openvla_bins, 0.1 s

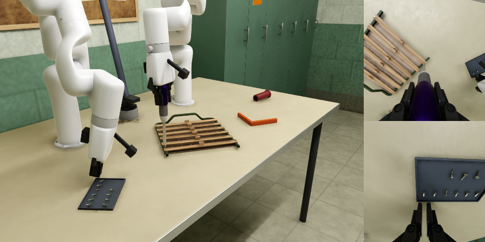R -259 143 902, -24 91 33, -2 33 -94, 8. L -65 -83 1010, 7 94 32, -54 31 -78, 36. Camera 512, -2 -93 -37

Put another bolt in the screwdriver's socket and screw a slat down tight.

128 128 128 128 128 128 26 128 129 128 128 128 128 0
